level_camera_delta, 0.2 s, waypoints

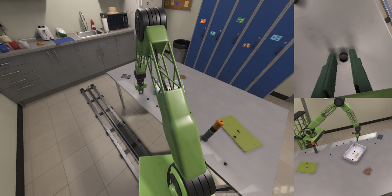R -63 742 780, 0 100 0, -94 0 -33, 25. Base. Head -4 46. Camera 745, 0 72 69, 100 0 0

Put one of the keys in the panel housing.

R500500500500500499483
